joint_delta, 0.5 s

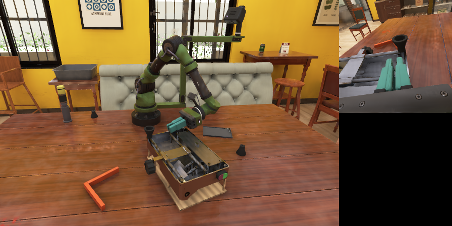R joints -33 40 17 110 -109 121 -66, 354 97 136, 37 -89 -25, -92 -38 0, 8. Camera 1075 -5 535, -90 12 -42, 13 99 1

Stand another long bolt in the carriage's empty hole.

R459530463487471543491492
